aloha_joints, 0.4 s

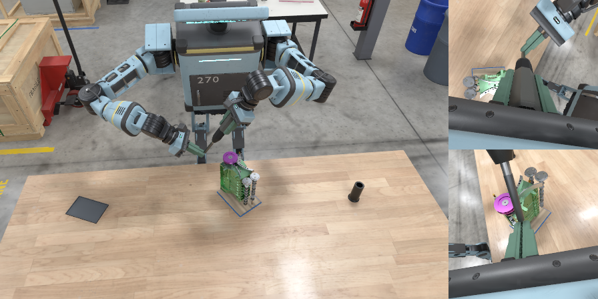R joints 86 55 -74 114 -77 46 -32, 459 -101 263, 13 78 -61, 98 -17 -1, 1. L joints 108 21 -68 89 -74 86 0, 476 -8 406, -9 -50 -86, -93 -28 25, 31. Torso joints 474. Base. Camera 1338 -83 1191, -69 6 -72, 9 100 0
[1.889, 0.370, -1.189, 1.549, -1.296, 1.504, 0.007, 0.28, 1.494, 0.954, -1.298, 1.995, -1.350, 0.798, -0.562, 0.01, 0.474, 0.000, 0.000, 0.000]

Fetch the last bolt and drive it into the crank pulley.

[1.884, 0.371, -1.191, 1.555, -1.300, 1.496, 0.008, 0.00, 1.390, 0.971, -1.233, 1.982, -1.226, 0.696, -0.721, 0.00, 0.474, 0.000, 0.000, 0.000]
